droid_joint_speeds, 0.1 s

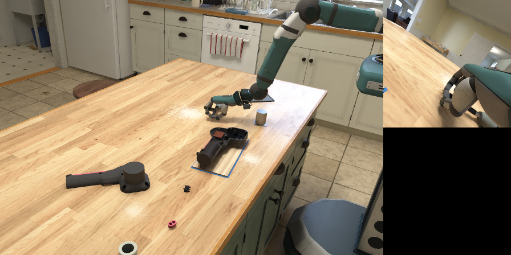R joints -23 74 90 -46 13, 666 276 13, 35 29 -89, 89 18 41, 0, tips 18 38 106, 19 51 108, 6 45 63. Torso joints 698. Base. Camera 85 1429 653, 44 -76 -47, -85 -52 4

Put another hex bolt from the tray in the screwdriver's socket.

[0.01, 0.02, -0.02, 0.00, 0.00, 1.00, 0.000, 0.000, 0.000, 0.000, 0.000, 0.000, 0.000, 0.000, 0.000, 0.000, 0.000, 0.000, 0.00]
